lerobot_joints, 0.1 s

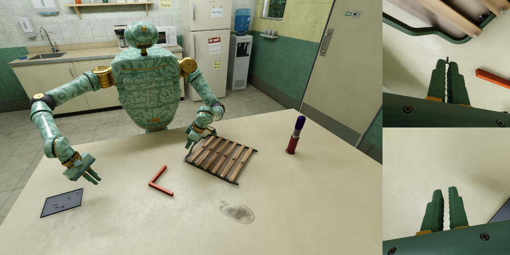R joints 92 56 -98 84 -91 69 -50, 563 -295 72, 10 41 -91, 78 -60 -18, 9. L joints 49 27 -33 100 126 -140 -15, 468 140 89, -19 -38 -90, 88 -47 1, 5. Torso joints 258. Base. Camera 1193 -9 692, -81 19 -55, 25 97 -3
{"right_j1.pos": 92.3, "right_j2.pos": 56.1, "right_j3.pos": -98.1, "right_j4.pos": 83.7, "right_j5.pos": -91.2, "right_j6.pos": 68.7, "right_j7.pos": -49.8, "right_grip.pos": 8, "left_j1.pos": 49.3, "left_j2.pos": 26.9, "left_j3.pos": -32.6, "left_j4.pos": 100.2, "left_j5.pos": 125.8, "left_j6.pos": -140.2, "left_j7.pos": -15.3, "left_grip.pos": 4, "t1.pos": 257.8, "forward.pos": 0.0, "left.pos": 0.0, "turn_left.pos": 0.0}

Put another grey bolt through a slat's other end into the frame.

{"right_j1.pos": 97.9, "right_j2.pos": 57.1, "right_j3.pos": -104.3, "right_j4.pos": 82.0, "right_j5.pos": -98.1, "right_j6.pos": 74.1, "right_j7.pos": -41.7, "right_grip.pos": 9, "left_j1.pos": 49.5, "left_j2.pos": 35.7, "left_j3.pos": -35.9, "left_j4.pos": 103.8, "left_j5.pos": 133.5, "left_j6.pos": -139.6, "left_j7.pos": -24.1, "left_grip.pos": 4, "t1.pos": 257.8, "forward.pos": 0.0, "left.pos": 0.0, "turn_left.pos": 0.0}
